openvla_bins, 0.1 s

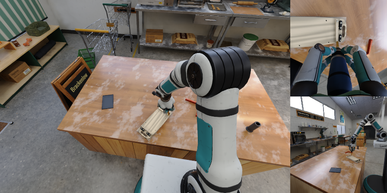R 159 79 898, 24 47 85, 97 -5 -24, 28, tips 0 -25 146, 21 -6 147, 12 17 146, -12 18 147, -23 -6 146. Base. Camera 900, 0 -62 -78

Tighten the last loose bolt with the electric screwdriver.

123 130 128 132 136 122 21 128 128 128 128 128 128 128 128 128 128 128 128 128 128 128 128 128 128
